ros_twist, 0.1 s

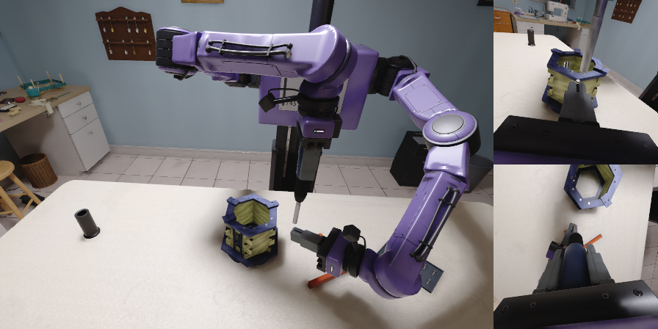R 475 -31 345, -1 1 -100, -100 -7 1, 35. L 483 -25 147, -49 -85 -18, -87 50 0, 2. Base. Camera 889 -95 620, -82 -12 -56, -15 99 1

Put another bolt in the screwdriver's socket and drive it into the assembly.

right_twist: {linear: {x: 0.001, y: 0.004, z: 0.002}, angular: {x: 0.00, y: 0.00, z: 0.00}}
right_gripper: {position: 0.025}
left_twist: {linear: {x: -0.003, y: -0.001, z: -0.001}, angular: {x: 0.00, y: 0.00, z: 0.00}}
left_gripper: {position: 0.003}
cmd_vel: {linear: {x: 0.000, y: 0.000}, angular: {z: 0.00}}
